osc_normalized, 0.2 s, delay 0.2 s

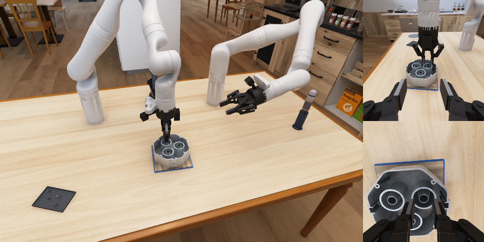R 379 -31 858, 0 -1 -100, -99 17 0, 27. L 399 219 966, 0 -97 -26, -100 0 -1, 52. Camera 1028 -170 1438, -76 24 -61, 28 96 2

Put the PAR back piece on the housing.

[0.063, -0.203, 0.064, 0.001, -0.004, 0.037, 0.36, 0.000, 0.000, 0.000, 0.000, 0.000, 0.000, -0.22]
